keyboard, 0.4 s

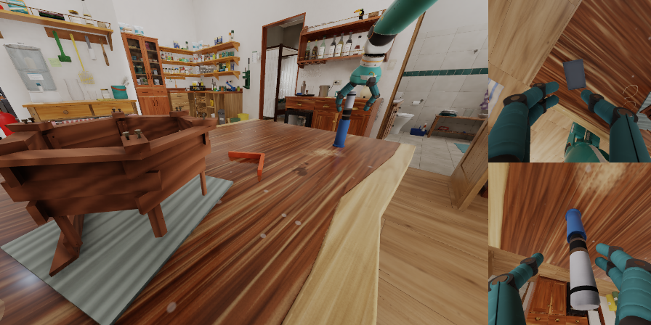R 430 71 677, 7 94 33, -97 0 24, 79, tips 0 -49 146, 12 48 147, -12 47 147. L -597 -55 -229, 0 100 0, 21 0 98, 33, tips 0 26 146, 12 -24 147, -12 -24 146. Base. Head -44 25. Camera 236, 0 42 91, 100 0 0

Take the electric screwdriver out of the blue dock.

R> f1 x7 thumb 0 9 3 index 0 -3 2 middle 0 -3 2 L> x1
